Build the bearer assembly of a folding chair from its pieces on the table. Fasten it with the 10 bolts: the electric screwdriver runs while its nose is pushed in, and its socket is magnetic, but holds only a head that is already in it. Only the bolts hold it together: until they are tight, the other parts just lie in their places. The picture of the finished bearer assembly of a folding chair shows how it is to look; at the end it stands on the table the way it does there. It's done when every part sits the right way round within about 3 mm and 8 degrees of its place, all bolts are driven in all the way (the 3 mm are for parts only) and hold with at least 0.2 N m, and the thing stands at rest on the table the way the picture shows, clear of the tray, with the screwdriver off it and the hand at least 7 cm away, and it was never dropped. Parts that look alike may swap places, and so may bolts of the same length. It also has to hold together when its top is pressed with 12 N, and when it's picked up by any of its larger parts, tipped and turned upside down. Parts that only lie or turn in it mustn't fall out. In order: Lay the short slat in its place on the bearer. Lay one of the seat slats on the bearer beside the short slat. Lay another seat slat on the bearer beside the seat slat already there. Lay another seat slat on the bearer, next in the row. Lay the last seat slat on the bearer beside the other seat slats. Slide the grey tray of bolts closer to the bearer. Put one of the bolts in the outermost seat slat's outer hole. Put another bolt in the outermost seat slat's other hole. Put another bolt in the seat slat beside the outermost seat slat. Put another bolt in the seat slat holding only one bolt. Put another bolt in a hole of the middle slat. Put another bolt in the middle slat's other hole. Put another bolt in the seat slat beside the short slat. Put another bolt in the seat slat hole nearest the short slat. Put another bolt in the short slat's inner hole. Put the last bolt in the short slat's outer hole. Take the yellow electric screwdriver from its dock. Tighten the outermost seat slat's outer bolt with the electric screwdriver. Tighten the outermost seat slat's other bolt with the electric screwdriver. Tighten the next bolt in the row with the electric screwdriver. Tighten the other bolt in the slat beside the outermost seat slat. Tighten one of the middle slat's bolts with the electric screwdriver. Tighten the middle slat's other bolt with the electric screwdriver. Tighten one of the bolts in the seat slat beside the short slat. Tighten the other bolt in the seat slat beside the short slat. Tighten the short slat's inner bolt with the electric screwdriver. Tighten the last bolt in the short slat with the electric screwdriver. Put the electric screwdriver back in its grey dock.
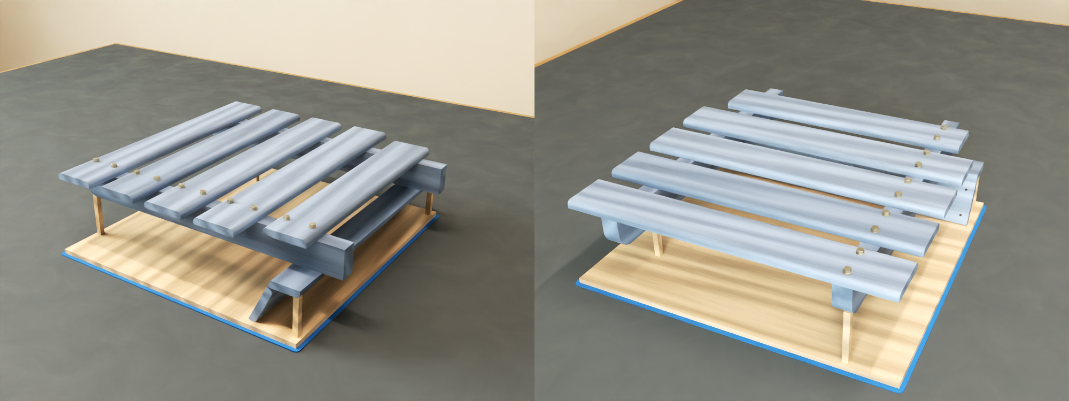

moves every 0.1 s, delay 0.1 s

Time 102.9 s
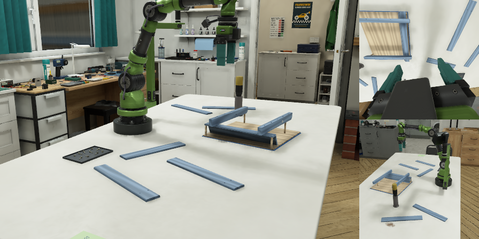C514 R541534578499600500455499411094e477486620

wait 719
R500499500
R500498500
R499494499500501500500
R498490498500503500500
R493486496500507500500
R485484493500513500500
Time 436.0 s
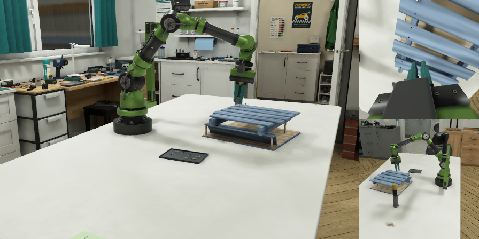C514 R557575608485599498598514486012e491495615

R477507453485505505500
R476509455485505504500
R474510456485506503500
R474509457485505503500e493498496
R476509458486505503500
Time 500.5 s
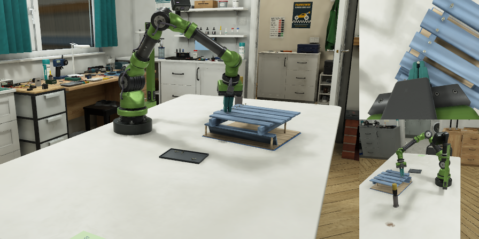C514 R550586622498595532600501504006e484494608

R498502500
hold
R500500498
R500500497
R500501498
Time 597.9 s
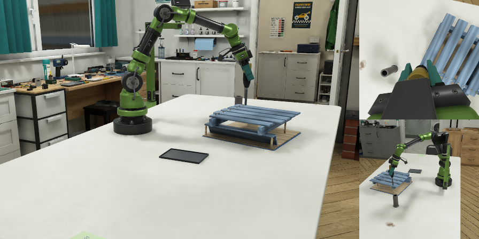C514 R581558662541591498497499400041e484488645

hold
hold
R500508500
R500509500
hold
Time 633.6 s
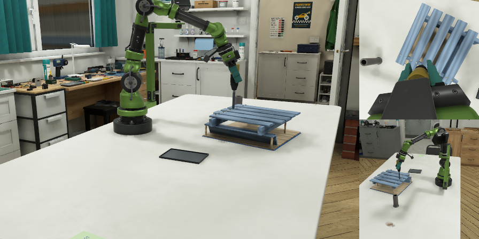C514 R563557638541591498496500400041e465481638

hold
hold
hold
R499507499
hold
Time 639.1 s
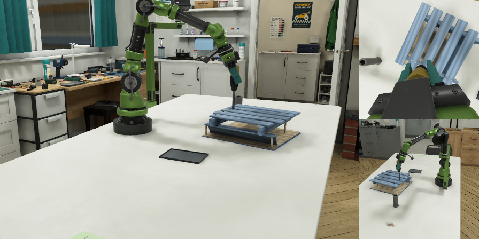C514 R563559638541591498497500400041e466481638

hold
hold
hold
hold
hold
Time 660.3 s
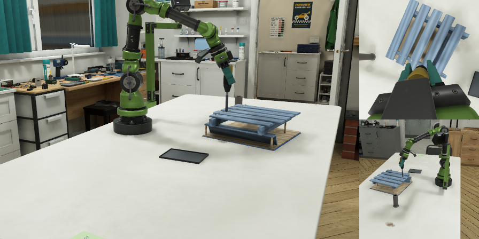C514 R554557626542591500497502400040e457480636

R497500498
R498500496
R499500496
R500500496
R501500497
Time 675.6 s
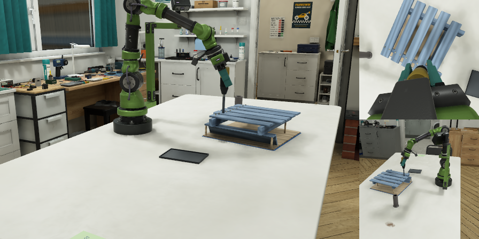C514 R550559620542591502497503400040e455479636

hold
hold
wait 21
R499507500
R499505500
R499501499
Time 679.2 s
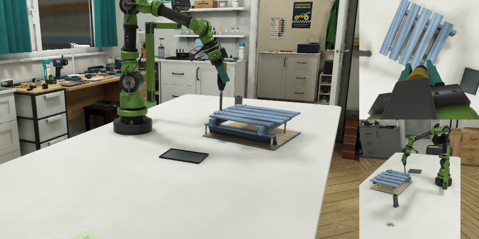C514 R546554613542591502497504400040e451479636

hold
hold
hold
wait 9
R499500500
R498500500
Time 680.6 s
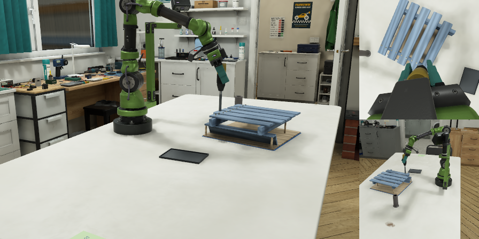C514 R546554613542591502497504400040e451479636

R497501499
R497501499
R498502499
R500502499
R500503499
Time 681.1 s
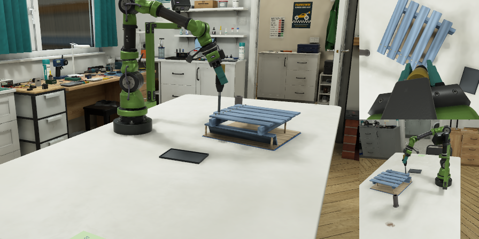C514 R545555613542591502497504400040e451479636

R500502500
R499502500
R499502501
R499504501
R499506501
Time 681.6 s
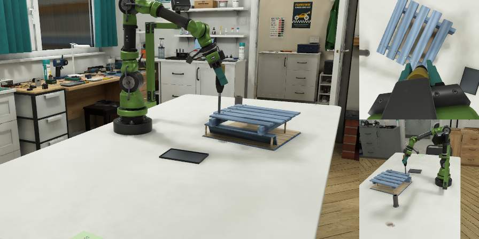C514 R545556613543590502497504400040e450479636

R499508501
R500509501
R500508500
hold
R499507501
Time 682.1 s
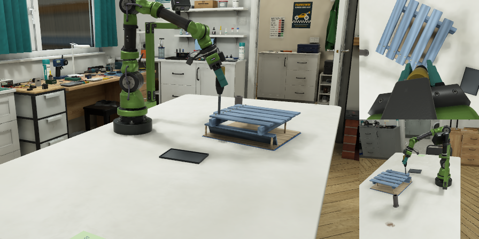C514 R545557613543590502497504400040e451479636

hold
R500507501
R500507500
hold
R499507500
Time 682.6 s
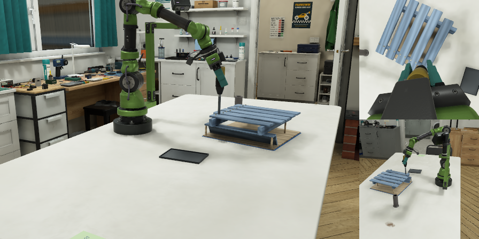C514 R545557613543590502497504400040e451479636

hold
R499507501
hold
R500507501
hold
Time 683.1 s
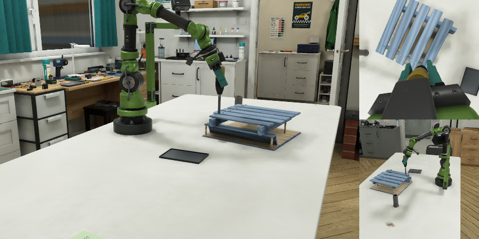C514 R545558613543590502497504400040e451479636

hold
R500507500
hold
hold
hold
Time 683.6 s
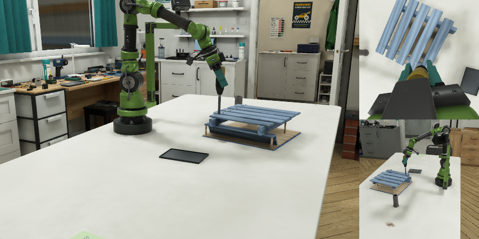C514 R545558613542591502497504400040e451479636

hold
hold
R500507501
hold
hold
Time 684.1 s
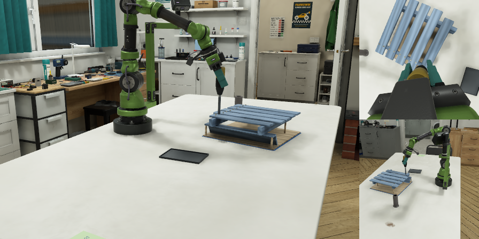C514 R545558613542591502497504400040e451479636

R499507501
hold
R500507500
hold
R500507501
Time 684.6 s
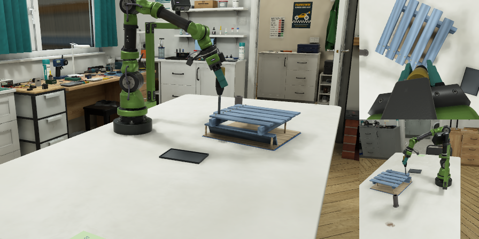C514 R545558613542591502497504400040e452479636

hold
hold
hold
hold
hold
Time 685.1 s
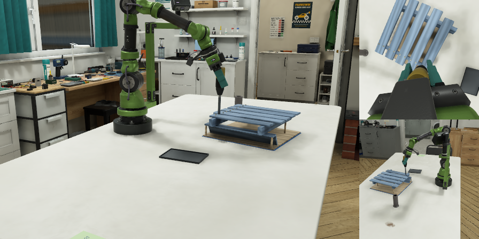C514 R545558613542591502497504400040e452479636

hold
hold
hold
hold
R501507500
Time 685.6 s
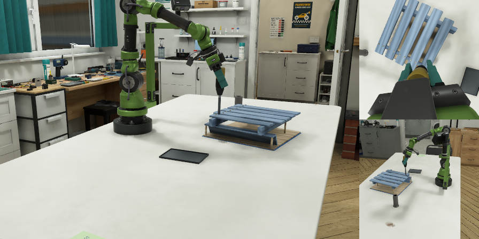C514 R545558613542591502497503400040e452479636

hold
hold
hold
hold
R500507501
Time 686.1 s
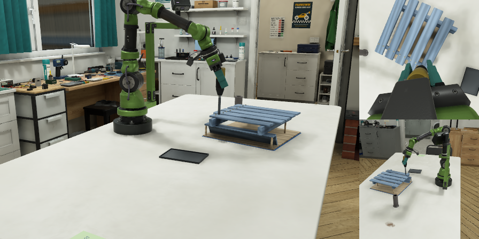C514 R545559613542591502497504400040e452479636

hold
hold
hold
hold
hold
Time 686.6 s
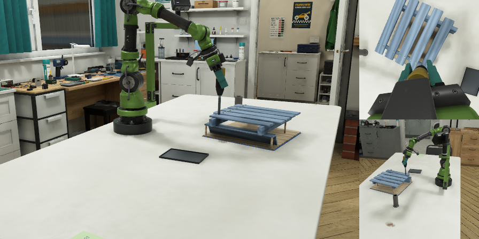C514 R545559613542591502498503400040e452479636

hold
hold
hold
hold
hold
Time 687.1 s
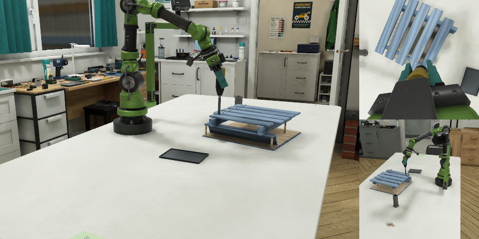C514 R545559613542591502497504400040e452479636

hold
R499504500
R499502500
R500497500
R500493500
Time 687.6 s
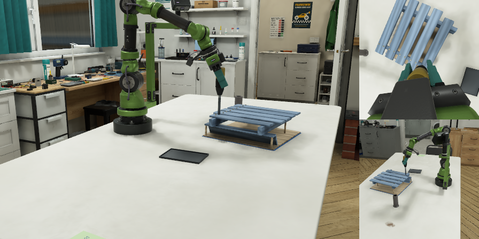C514 R545558613543590502497504400040e451479636

R498491497
R496488494
R495492491
R495496490
R495499492
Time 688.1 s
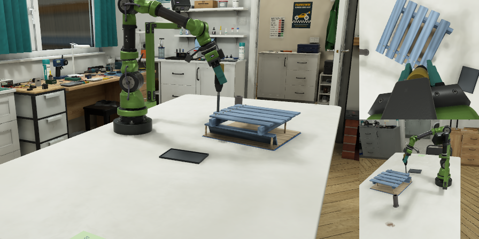C514 R543554610542591502497504400040e450479636

R497500494
hold
R499499499
hold
hold
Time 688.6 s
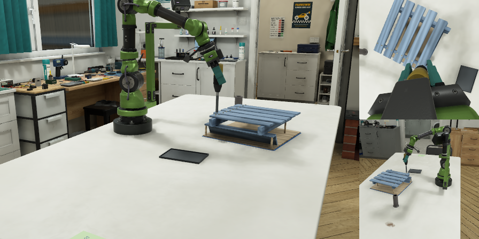C514 R542554608542591502497504400040e449479636

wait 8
R499501500
R497503500
R497503499
R499502499
hold
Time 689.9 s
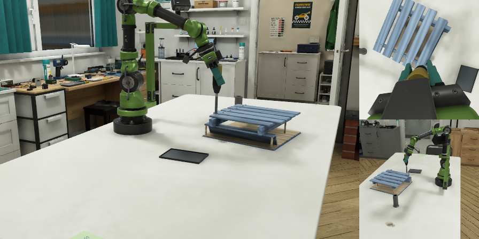C514 R541555608543590502497504400040e449479636

R499502500
R499503499
R500502499
R500503500
R500505500
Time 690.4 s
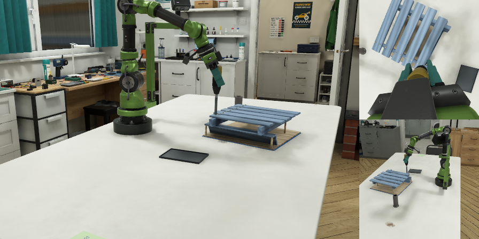C514 R541556608542591502497504400040e449479636

R500507500
R500508501
hold
hold
hold
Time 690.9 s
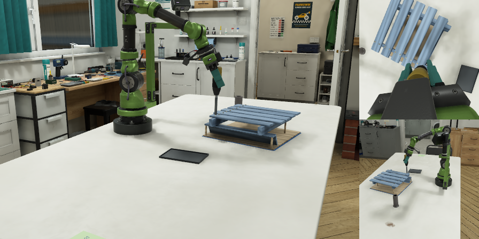C514 R541557608542591502497504400040e450479636

hold
R500506500
R499506500
hold
R499506501
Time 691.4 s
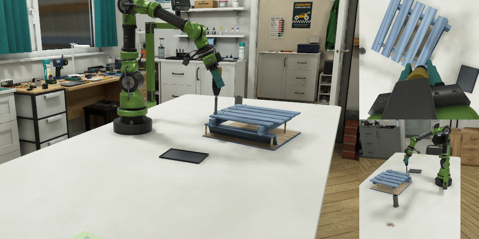C514 R541558608543590502497504400040e449479636

hold
hold
hold
R500506500
hold
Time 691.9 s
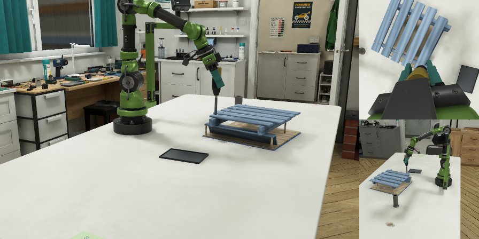C514 R541558608543590502497504400040e449479636

hold
hold
hold
hold
hold
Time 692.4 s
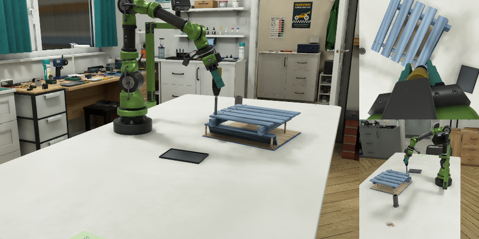C514 R541558608542590502497504400040e450479636

hold
hold
R500505500
hold
R500505500
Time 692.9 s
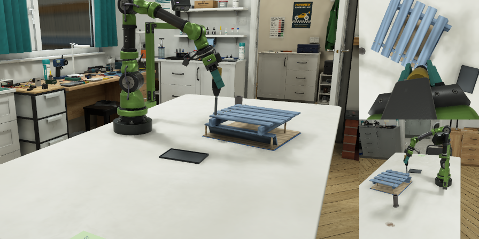C514 R541558608542591502497504400040e450479636

hold
hold
R500505500
hold
hold
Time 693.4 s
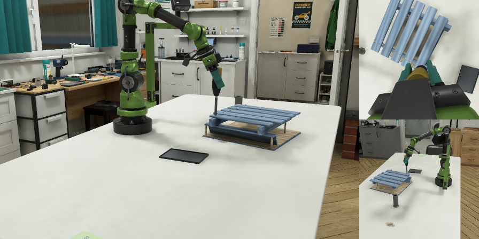C514 R541558608542591502497504400040e450479636

R500505501
hold
R500505501
hold
hold
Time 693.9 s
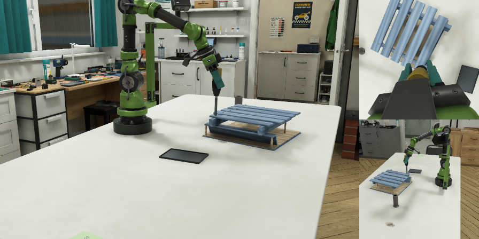C514 R541558608542591502497504400040e450479636

hold
hold
hold
R500505501
hold
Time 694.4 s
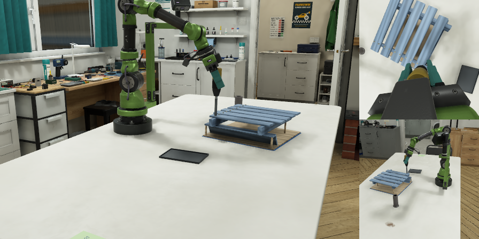C514 R541558608542591502497504400040e450479636

hold
R499505500
hold
hold
hold
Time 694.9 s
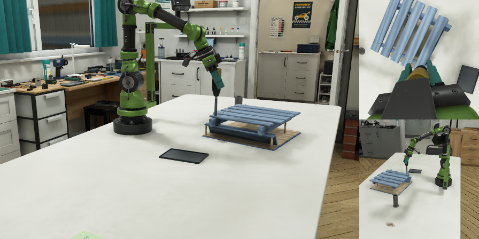C514 R541559608543590502497504400040e450479636

R500505500
hold
hold
R500505500
hold
